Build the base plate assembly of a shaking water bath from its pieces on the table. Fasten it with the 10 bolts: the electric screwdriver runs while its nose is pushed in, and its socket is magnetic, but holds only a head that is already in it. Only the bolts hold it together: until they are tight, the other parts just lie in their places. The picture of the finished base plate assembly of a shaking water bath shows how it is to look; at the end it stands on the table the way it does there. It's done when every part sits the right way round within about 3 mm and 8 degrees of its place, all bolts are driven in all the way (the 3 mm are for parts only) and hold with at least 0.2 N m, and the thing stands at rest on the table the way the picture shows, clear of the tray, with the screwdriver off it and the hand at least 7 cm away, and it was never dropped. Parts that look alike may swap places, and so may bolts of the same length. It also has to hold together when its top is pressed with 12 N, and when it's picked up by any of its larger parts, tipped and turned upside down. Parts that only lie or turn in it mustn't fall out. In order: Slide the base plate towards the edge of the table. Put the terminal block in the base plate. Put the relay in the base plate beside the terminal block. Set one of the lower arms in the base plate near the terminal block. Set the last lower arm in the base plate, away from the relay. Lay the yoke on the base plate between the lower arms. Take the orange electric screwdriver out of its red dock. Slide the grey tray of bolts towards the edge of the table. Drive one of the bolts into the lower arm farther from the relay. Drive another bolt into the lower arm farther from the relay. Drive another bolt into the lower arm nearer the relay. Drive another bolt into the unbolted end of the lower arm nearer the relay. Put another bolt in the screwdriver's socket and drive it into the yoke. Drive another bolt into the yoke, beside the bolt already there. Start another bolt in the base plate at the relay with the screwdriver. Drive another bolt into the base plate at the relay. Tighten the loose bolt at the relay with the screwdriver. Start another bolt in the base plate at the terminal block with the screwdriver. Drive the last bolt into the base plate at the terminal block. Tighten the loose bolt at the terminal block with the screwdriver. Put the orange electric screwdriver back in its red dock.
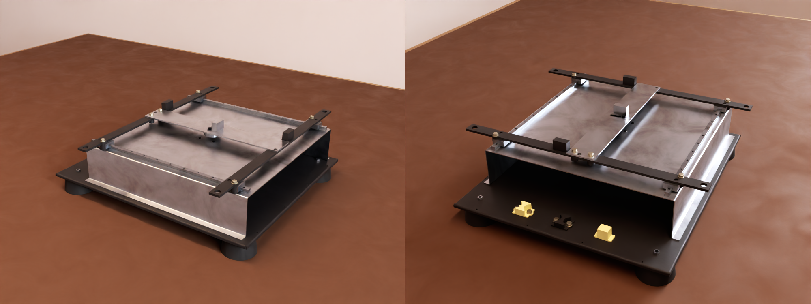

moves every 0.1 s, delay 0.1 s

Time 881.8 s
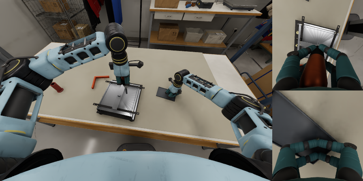C556 R573663344502600496594500534000t518495607i519506607m481506608r481494608e600585278 L485594325502600506499506400004t521510628i519489629m481498629r481508630e414557297 E500555

hold
R500500498
R501499498
hold
R501499498
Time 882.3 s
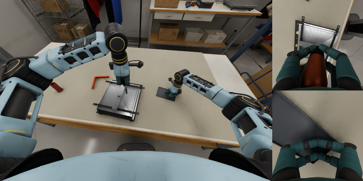C556 R573663344502600495594500534000t518495608i519506607m481506609r481494609e600585278 L485594325502600506499506400004t521510628i519489629m481498629r481508630e414557297 E500555

Rt500502499i500497498m500495497r500505497
R500498498m500494497
R500497499t500503498i500496497m500494496r500506496
Ri500495497m500493495r500507495
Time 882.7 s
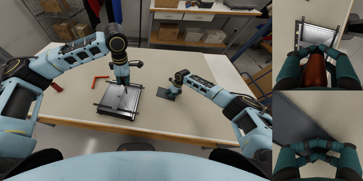C556 R573662343502600495594500534000t518495608i519505608m481506609r481494609e600585278 L485594325502600506499506400004t521510628i519489629m481498629r481508630e414557297 E500555

Rm500492495
Rt500504497i500494496m500492494r500508494
Ri500493495m500491494r500509494
Rt500505496m500491493r500509493
